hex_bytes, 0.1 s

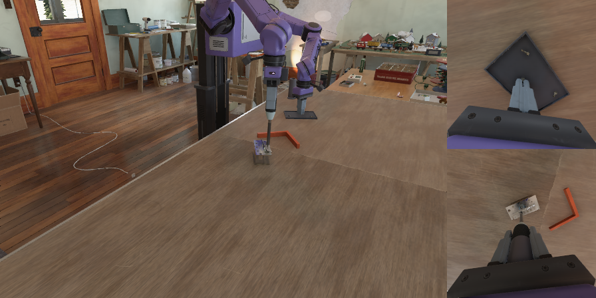R 154 314 963, 0 100 0, 22 0 98, 34. L 375 509 1428, 0 100 -1, -80 0 -59, 2. Base. Camera 524, 0 45 89, 100 0 0

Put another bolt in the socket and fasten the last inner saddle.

7FC80380F800800800FDD800800800800800800FFF800800800
